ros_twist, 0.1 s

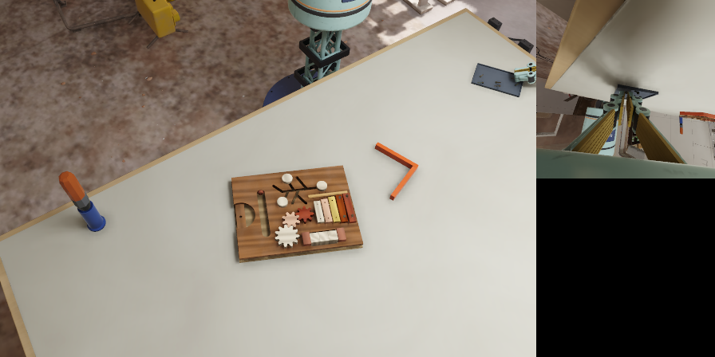R 598 310 31, -67 -58 -46, 65 -76 0, 6. Base. Camera 1098 -937 1103, -47 29 -83, 54 84 -1

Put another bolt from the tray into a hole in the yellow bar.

twist: {linear: {x: 0.010, y: -0.129, z: 0.142}, angular: {x: 0.12, y: -0.07, z: 0.00}}
gripper: {position: 0.000}
cmd_vel: {linear: {x: 0.000, y: 0.000}, angular: {z: 0.00}}
